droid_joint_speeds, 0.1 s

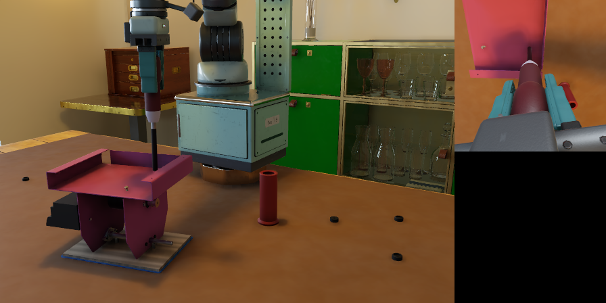R joints -29 22 -13 105 5 52 76, 429 115 316, 2 -1 -100, -88 -47 -1, 37. Camera 1062 734 417, -79 -56 -26, -57 82 -2

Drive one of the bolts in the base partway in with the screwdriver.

[0.06, 0.04, 0.00, -0.06, 0.01, 0.02, -0.06, 0.71]
